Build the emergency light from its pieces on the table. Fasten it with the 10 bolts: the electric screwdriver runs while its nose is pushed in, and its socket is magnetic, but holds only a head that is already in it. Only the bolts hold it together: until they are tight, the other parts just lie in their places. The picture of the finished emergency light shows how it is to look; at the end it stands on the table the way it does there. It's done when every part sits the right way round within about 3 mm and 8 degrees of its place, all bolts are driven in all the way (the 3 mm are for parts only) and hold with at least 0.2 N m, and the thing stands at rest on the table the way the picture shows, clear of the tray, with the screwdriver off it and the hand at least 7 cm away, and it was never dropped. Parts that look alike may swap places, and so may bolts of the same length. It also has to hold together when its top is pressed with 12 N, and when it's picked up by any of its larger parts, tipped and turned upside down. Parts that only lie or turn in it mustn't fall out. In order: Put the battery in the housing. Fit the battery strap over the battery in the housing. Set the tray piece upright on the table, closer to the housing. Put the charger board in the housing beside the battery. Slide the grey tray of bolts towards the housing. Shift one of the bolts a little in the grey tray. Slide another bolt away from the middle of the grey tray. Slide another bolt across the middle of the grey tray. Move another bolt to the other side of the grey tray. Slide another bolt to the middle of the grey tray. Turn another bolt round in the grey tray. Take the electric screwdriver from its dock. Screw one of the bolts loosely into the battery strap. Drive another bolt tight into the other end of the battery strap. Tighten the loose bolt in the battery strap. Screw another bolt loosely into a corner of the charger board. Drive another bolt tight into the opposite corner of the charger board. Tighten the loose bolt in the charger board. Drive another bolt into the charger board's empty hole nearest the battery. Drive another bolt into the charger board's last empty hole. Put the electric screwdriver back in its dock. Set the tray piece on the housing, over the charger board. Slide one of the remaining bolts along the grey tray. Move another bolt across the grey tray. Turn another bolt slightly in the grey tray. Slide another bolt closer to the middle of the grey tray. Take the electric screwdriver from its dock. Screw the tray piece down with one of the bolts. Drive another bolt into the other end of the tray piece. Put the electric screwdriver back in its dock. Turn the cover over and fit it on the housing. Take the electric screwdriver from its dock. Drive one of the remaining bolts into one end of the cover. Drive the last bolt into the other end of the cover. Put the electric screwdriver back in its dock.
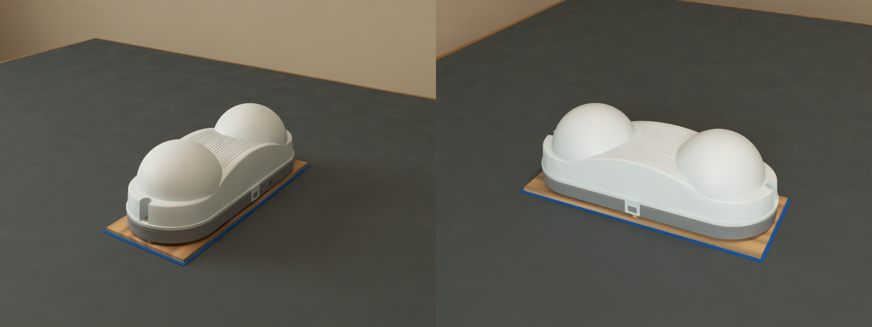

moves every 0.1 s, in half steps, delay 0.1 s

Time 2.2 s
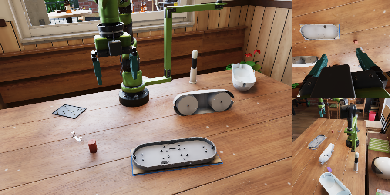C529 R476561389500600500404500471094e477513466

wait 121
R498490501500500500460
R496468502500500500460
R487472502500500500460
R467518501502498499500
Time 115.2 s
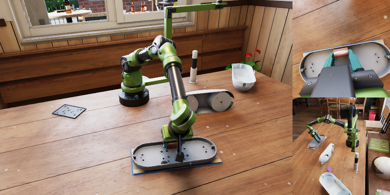C529 R519630394494587550599499512047e514551438

R498500505509504500500
R498498505510504497500
hold
hold
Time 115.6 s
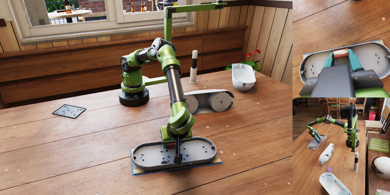C529 R518630395496584554599498510047e513553436

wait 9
R500500500500500500506
hold
hold
hold
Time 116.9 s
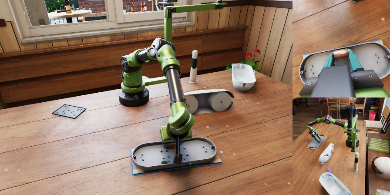C529 R519630395496584554599498510050e513553436

hold
hold
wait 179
R501490502500500500503
R501472502496500502500
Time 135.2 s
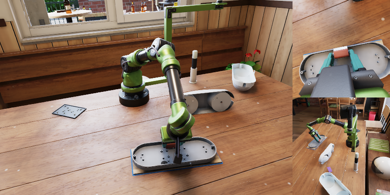C529 R519630395496584554599498510053e513553436

R499464503484498499500
R499472503464498495500
R500482504451498495500
R500488509446500495500
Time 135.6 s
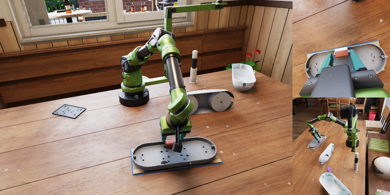C529 R519624396497591542599498511056e514542444

R498496510449500496500
R498510505456498497500
R499514503470498499500
hold
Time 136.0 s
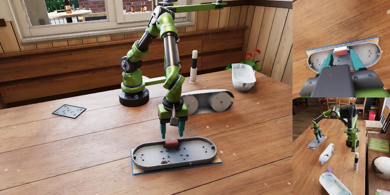C529 R518623398500600506599499512056e515527462

hold
hold
hold
hold
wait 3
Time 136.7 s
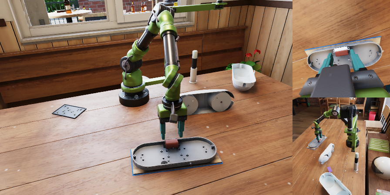C529 R518624398500600501599500513056e515526464

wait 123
R500504500496500500500
R499512503489500496500
R500518504484500495500
R500518504482502495500
R499518503482502495500
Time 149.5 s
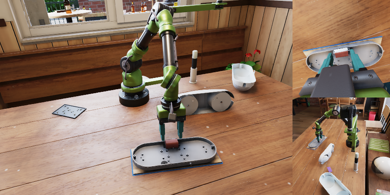C529 R518627398502600493599499513056e515524466

R499518503482500495500
R500514504486500498500
R499506503493500499500
hold
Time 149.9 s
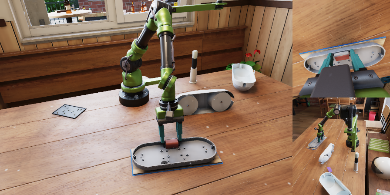C529 R518631399505598481599498512056e514522468

hold
R500500500500500500497
hold
hold
R500500500500500500497
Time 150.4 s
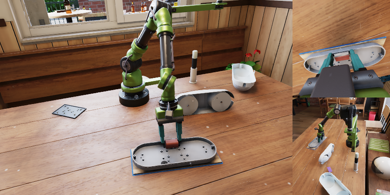C529 R518631399505598480599497512053e513522469

R500500500500500500497
R500500500500500500497
R500500500500500500496
hold
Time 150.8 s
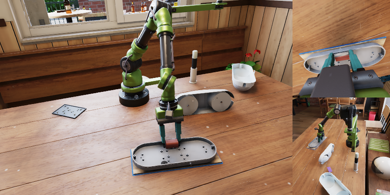C529 R518631399505598480599497512048e513522469

R500500500500500500497
hold
R500500500500500500497
R500500500500500500497
hold
hold
R500500500500500500497
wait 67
R500496500
R500494500
R502494499506500499500
R501494497512500501500
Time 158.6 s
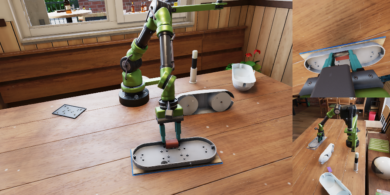C529 R518630399505598480599497512047e513522469

R500494496520500504500
R499496494529500505500
R499500494534500505500
R501502493534498505500
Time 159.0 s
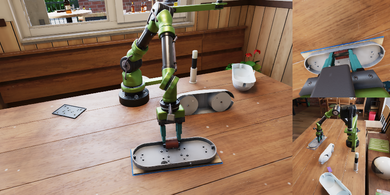C529 R518629398503600495599498511047e515525464

R501502493534498505500
R501502493534500505500
R502502495531500505500
R502502495529498504500
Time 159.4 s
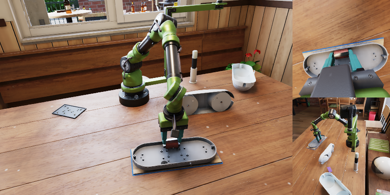C529 R518629397498598521599499512047e517535453

R503502496519500502500
R500502500507500501500
hold
R500500500
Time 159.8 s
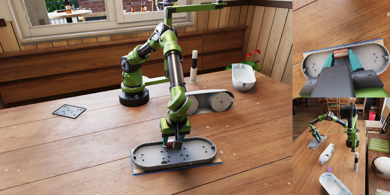C529 R519629396496594535599499513047e516541446

hold
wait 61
R500502500
R500504500
R501504502
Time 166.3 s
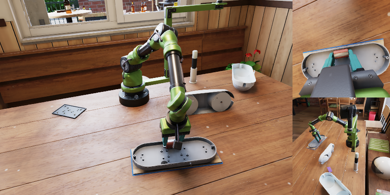C529 R519630396496594535599499513047e517541446

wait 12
R500500500500500500506
hold
hold
hold
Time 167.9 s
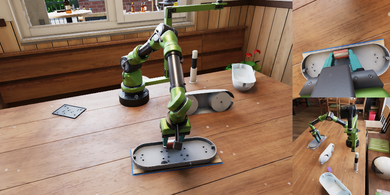C529 R519630396496594535599499513047e517542446

hold
hold
hold
hold
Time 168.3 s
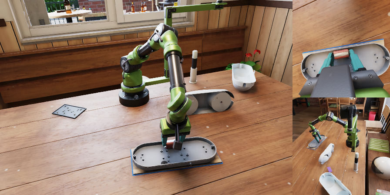C529 R519630396496594535599499513053e517542446

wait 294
R500500500500500500510
R501484502
R504460503500498500500
R515446522504486496500
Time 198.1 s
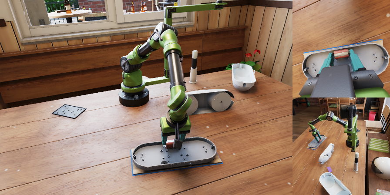C529 R519627396496594535599499513055e516541446

R528444548511470490500
R541456569513458487500
R548468579515450486500
R553478581517446485500
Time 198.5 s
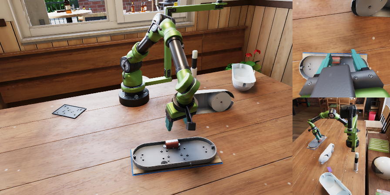C529 R526617408494591540593490537063e515533453

R554484582515444486500
R553486583513444485500
R553486585513444485500
R553486583513446487500
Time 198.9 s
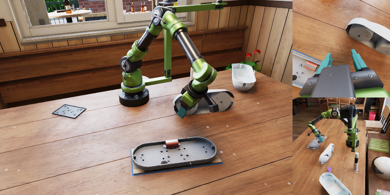C529 R537613426486588545567475570063e516527462

R551488580513448489500
R546488571511452490500
R541488565507456492500
R535488556505464493500
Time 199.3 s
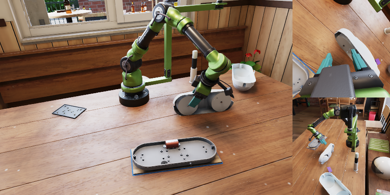C529 R548610443475586545533464587063e518525469

R531490549504474496500
R524494539503484496500
R520496530501492497500
R512498519502496499500
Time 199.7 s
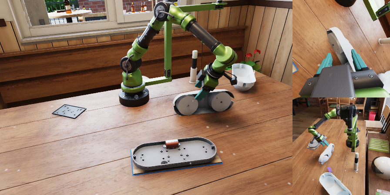C529 R554608452470586542516461591063e519523474

R505498506
hold
R500500500
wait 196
R507498510485494496500
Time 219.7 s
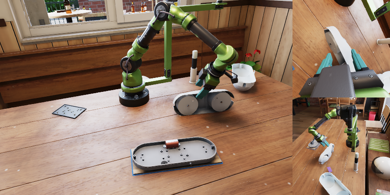C529 R555608455470586542515461591063e519523475

R518492522468486489500
R522490527460480482500e454460547
R521492525457480477500e439460535
R521496525458480469500
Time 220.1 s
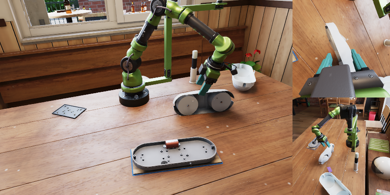C529 R558607459474594522503479598063e514518482

R523498524463480465500e434468533
R518510518474484470500
R512522510486490480500
R507518505495496489500
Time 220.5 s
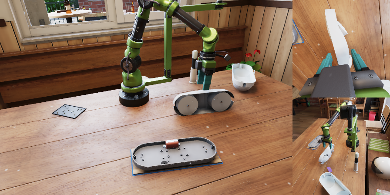C529 R563607463495600493488507599063e501511489

R503508501
R499502498499500498500
hold
hold
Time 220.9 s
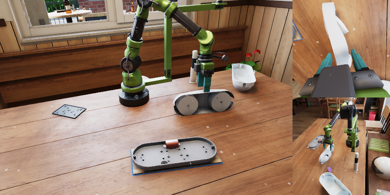C529 R563610464501599490487510599063e500511489

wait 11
R500502500
R500510500
R500516500
R501520497
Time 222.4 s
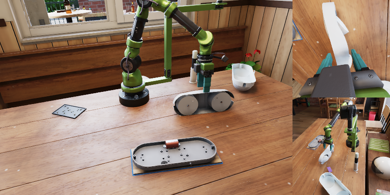C529 R563611464501599490487510599063e500511489

R499520498
R499520498500502500500
R500518500
R500510500
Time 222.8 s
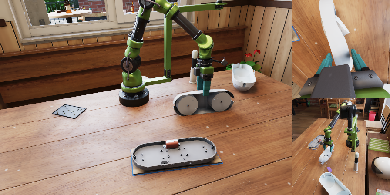C529 R563615464501599490487510599063e503512488

hold
hold
R500500500500500500475
hold
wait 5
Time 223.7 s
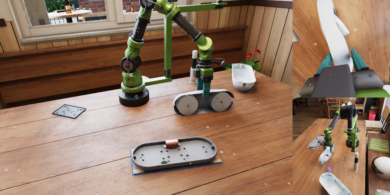C529 R563616464501599490487510599063e504512488

hold
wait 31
R500498500
R500492500
R500486500
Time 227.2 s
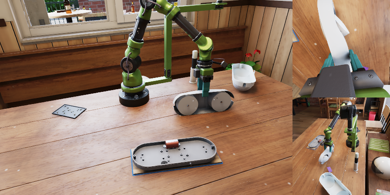C529 R563616464501599490487510599050e504512488

R502480499
R501470497500498500500
R499458498498496501500
R497456495496488502500
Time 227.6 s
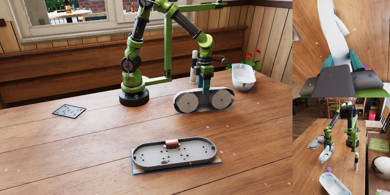C529 R563612464500599490487510599050e501511489

R493464490495476503500
R489476487495468503500
R489484487494464505500
R491488487494464505500
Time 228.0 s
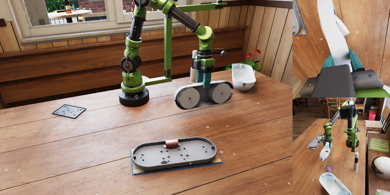C529 R562605462501599487471513595050e497510490

R489490487494464505500
R489492487493464508500
R491494487493466508500
R490494485495466507500
